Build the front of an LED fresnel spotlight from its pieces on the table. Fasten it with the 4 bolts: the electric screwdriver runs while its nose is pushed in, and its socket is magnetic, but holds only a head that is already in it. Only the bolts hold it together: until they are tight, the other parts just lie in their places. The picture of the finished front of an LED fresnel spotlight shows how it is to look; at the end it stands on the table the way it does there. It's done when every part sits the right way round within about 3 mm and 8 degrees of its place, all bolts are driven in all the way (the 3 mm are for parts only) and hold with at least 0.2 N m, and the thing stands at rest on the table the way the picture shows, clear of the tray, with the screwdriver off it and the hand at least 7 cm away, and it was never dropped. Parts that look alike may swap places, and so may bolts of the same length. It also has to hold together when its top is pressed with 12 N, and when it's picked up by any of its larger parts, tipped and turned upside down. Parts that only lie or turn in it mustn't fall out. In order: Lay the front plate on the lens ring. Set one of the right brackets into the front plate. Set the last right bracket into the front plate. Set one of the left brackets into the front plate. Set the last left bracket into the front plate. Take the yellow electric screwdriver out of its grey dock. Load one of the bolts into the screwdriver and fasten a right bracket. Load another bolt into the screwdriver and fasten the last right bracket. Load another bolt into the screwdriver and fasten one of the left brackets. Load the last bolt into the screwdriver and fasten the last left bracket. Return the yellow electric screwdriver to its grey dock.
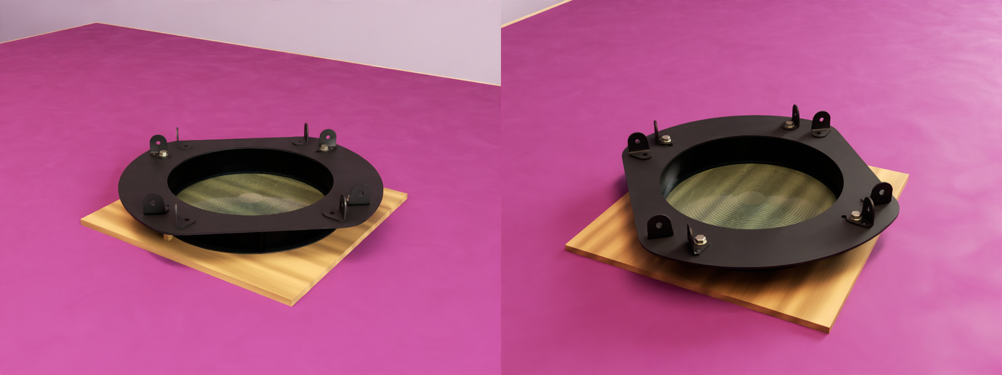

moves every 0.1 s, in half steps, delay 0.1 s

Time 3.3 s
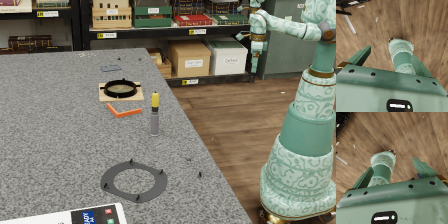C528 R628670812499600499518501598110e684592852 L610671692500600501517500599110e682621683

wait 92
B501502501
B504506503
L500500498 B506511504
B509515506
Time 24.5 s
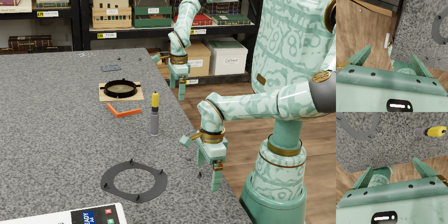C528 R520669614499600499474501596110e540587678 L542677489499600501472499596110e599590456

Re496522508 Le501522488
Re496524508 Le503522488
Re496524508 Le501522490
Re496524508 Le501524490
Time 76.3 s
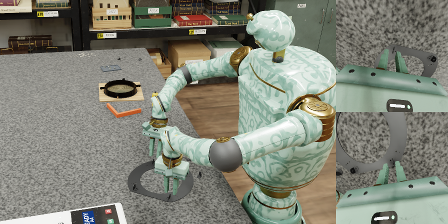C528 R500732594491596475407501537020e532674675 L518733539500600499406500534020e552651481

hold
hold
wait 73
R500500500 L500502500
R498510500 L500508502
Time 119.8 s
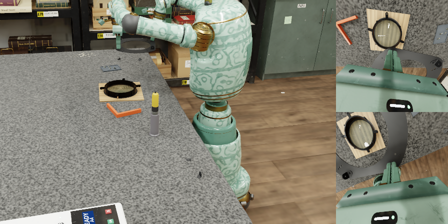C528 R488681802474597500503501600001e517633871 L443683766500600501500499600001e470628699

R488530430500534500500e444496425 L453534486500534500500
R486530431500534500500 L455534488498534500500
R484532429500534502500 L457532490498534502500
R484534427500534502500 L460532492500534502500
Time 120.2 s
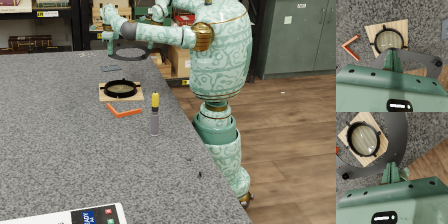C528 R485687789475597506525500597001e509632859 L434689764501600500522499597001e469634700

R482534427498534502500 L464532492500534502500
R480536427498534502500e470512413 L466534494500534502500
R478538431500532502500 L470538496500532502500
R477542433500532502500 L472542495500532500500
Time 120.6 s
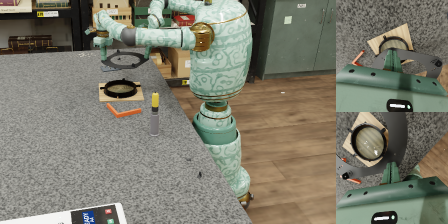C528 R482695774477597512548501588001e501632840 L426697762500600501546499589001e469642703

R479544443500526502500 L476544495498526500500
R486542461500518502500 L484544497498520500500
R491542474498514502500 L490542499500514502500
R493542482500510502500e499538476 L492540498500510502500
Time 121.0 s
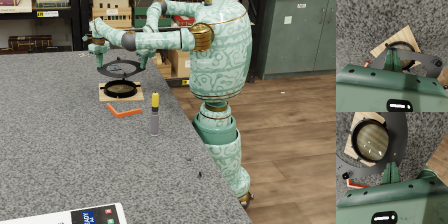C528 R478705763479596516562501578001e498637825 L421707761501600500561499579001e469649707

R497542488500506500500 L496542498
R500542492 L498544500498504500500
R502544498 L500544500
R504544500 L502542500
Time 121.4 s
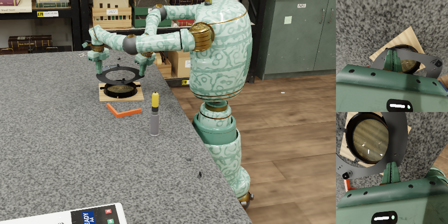C528 R477715760480597516565501576001e498644821 L420716761501600500564499577001e470654709

R504540500 L502538498
R502534500 L502534498
R502526500 L500524498
R502514500 L502512500
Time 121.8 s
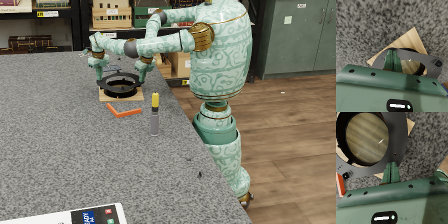C528 R477723760480597516565501576001e498651820 L420725761500600500564500577001e471659711

R502506500 L502502500
L502498500
hold
hold
hold
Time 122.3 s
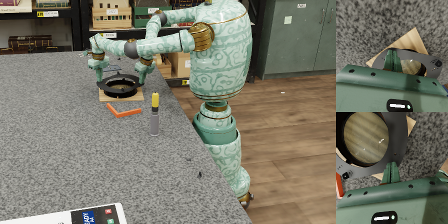C528 R477725760479596516565501576001e498652820 L420726761500600500564500577001e471660711

R502498500
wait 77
R502500500 L502498500
R502508500502500500500 L502504500502500500500
R502514500504500500500 L500510500
R502514502 L500512502502500500500
R502510502502500500500 L500508502
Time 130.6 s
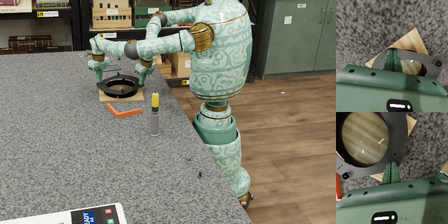C528 R477727760479596518565500576001e499653819 L419728761500600501564499577001e471661711

R502508500 L502506500
R502506500 L502504498
R502502500
hold
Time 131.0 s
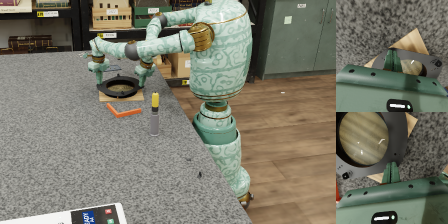C528 R477729760479596518565500576001e499655818 L419730761500600502564499577001e472662711

R502498500
R502500500
hold
L502498500
hold
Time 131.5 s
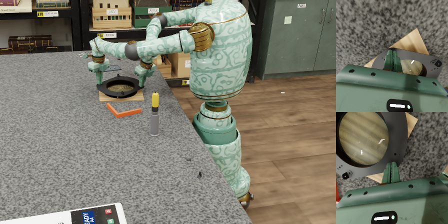C528 R477729760479596518565500576001e499655818 L419730761500600502564499577001e472662711

R504498500
L504496500
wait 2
R502498502 L502498502
hold
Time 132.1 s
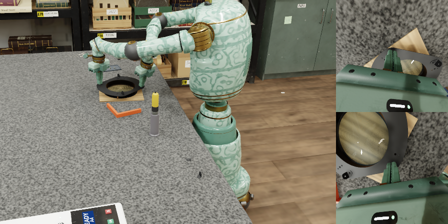C528 R477729760479596518565501576001e499655818 L420730761500600502564499577001e472662711

R500500502
L500498500
hold
R500498500 L500496498
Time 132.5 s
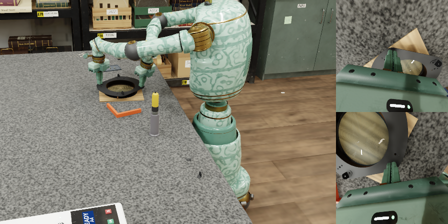C528 R477729760479596518565501576001e499655818 L420731761500600501564499577001e472662712

R500500498 L500498498
R502500498
L502498498
R504500500 L502498500
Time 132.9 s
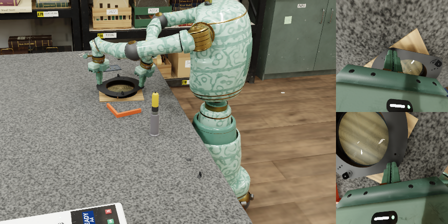C528 R477730760479596518565500576001e499655818 L419731761500600502564499577001e472662712

hold
hold
R502500500
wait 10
L502496500500500502500
hold
hold
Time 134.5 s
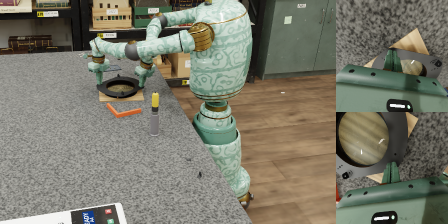C528 R477730760479596518565501576001e499655818 L419731761500600501564499577001e472662712

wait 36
L500500500
hold
L500500500
hold
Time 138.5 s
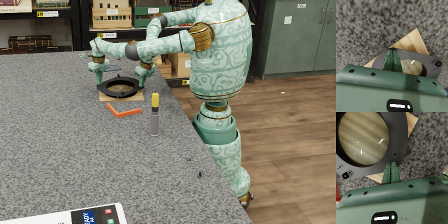C528 R477730760479596518565501576001e499655818 L419731761500600502564499577001e472662712

R502500500502500500519 L500500500500500500519
hold
R502500500 L502500500
hold
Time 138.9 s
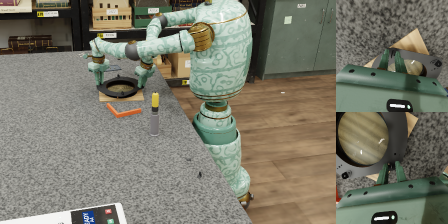C528 R477730760479596518565500576020e499655818 L419731761500600501564499577020e472662712

hold
hold
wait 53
R500500500498500500480 L500498500502500500480
hold
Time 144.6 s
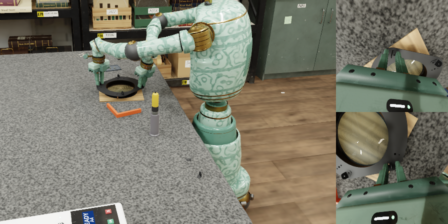C528 R477730760479596518565500576020e499655818 L420731761500600501564499577020e472662712

R502500502
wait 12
L502500500
hold
R500502502502500500500
L500500500500498502500
L500500498
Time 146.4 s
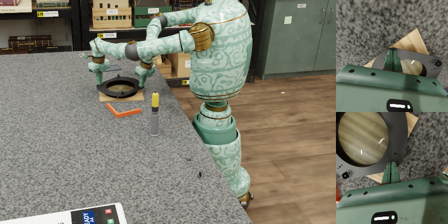C528 R477730760479596517565501576001e499655818 L419731761500600502564498577001e472662712

L502502498
L502502498500500500500
L502502500
R502502500
R500502500502502500500 L502502502500502500500
hold
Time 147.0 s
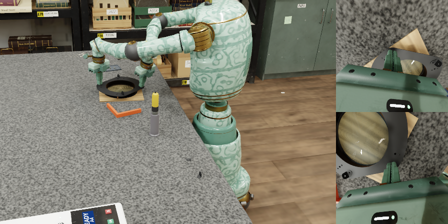C528 R477730760479596518565501576001e499655818 L419731761499600502564499577001e472662711

R500504500500502500500
hold
R500504500500500500500 L502502500
L502502498500498500500
R502502502500498500500
hold
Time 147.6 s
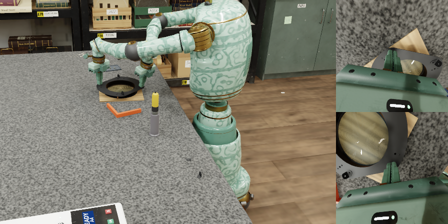C528 R477730760479596518566501575001e499655818 L419731761499600502564499577001e472662711

hold
R500502502502502500500 L502502500500500500500
hold
hold
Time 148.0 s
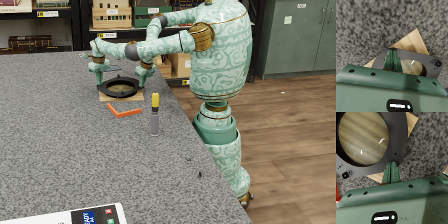C528 R477730760479596518566501576001e499655818 L419731761499600502564499577001e472662711

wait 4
R500504502500500500519 L502502500500500500519
hold
hold
hold
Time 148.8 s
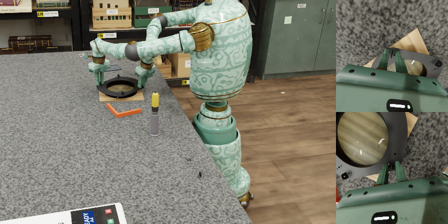C528 R477730760479596518566501575020e499655818 L420731761499600502564499577020e472663711

hold
L500500500
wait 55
R502496500 L500494500
R504486498 L502480500
R506474494 L502464500
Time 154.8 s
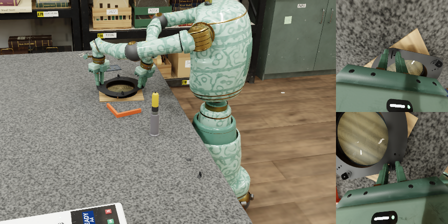C528 R477730760479596518566500575020e499655818 L419731761499600502564499577020e472663711

R509460490 L502442500
R509454490 L502424498
R510460493 L502410498
R508474498 L502404498e492444492
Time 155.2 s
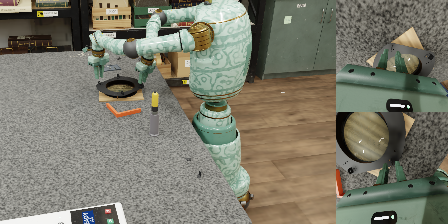C528 R478723759479596518566501575020e498650818 L420720761499600502564499577020e470657708

R504486498 L502398502
L502394504
L502398500
L506404492
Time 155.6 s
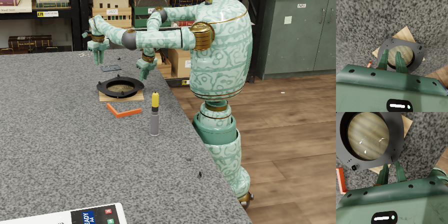C528 R479719758479596518566500575020e498647817 L420699761499600502564499577020e469646707

L523414471
L542430452
L557458437498500498500
L567480431
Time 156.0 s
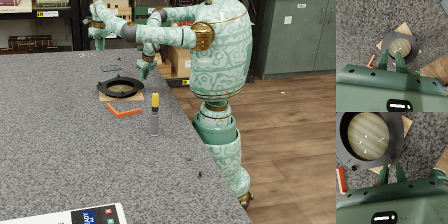C528 R479719758479596518566500575020e498647817 L424681756498600502564499577020e469636698

L572492426
L572498424500500496500
L570502422
L568504424498500496500
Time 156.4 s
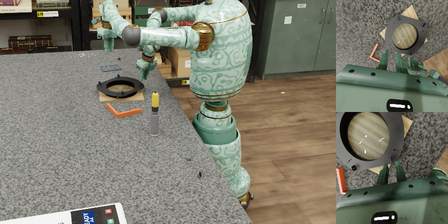C528 R479719758479596518566500575020e498647817 L440678739499600502564499577020e475633673

L568502424
L568502426
L568500428
L561500437498500496500
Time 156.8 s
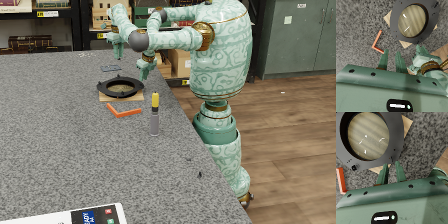C528 R479719758479596518566500575020e498647817 L452679725499600501564500577020e482633660

L546502454
L529502471
L515502485
L506500496500500498500
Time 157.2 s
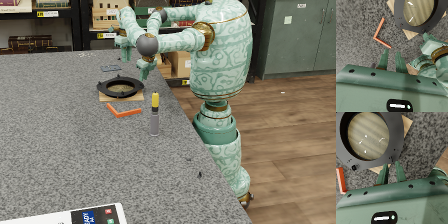C528 R479719758479596518566500575020e498647817 L462679715500600500564499577020e490633650

hold
hold
hold
hold
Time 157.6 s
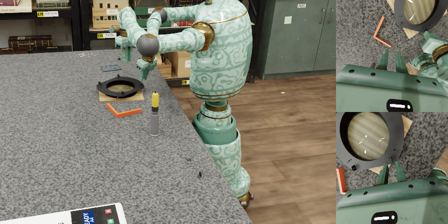C528 R479719758479596518566500575020e498647817 L462679714501600500564499577020e491633649

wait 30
B497500508
B490501524
B483502541
B477502554
